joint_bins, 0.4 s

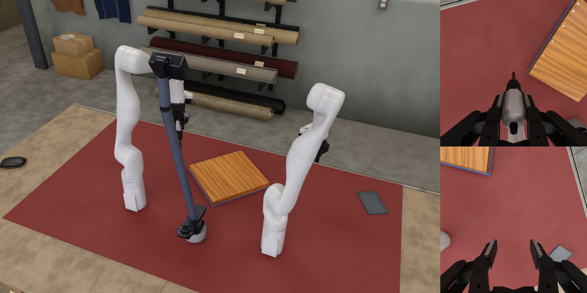R joints -42 18 -38 107 12 60 59, 419 -400 981, 0 1 -100, 87 -49 0, 56. L joints 22 10 15 108 -4 62 7, 413 271 1005, 1 -1 -100, -21 -98 1, 29. Camera -997 -499 2074, 74 29 -60, 37 -93 1

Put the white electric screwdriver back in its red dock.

128 128 128 128 128 128 128 166 47 132 80 115 136 137 206 44
